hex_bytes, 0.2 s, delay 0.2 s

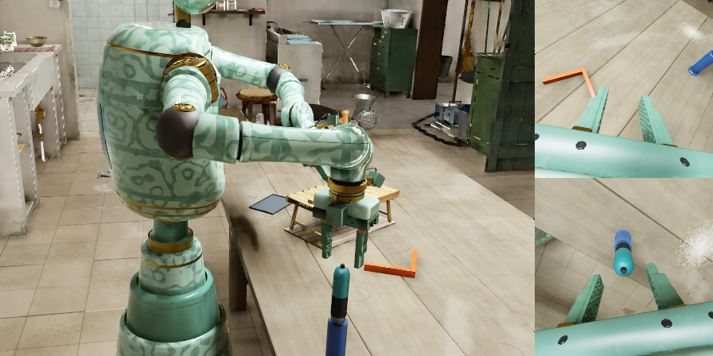R 152 499 971, 1 100 0, 83 -1 -56, 56. L 194 502 1388, 51 64 -58, -75 0 -66, 40. Base. Camera 1507, 1 34 94, 100 -2 0

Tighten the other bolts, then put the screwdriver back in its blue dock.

7FA7FB7C88008008007E2800800800800800800A2D800800800
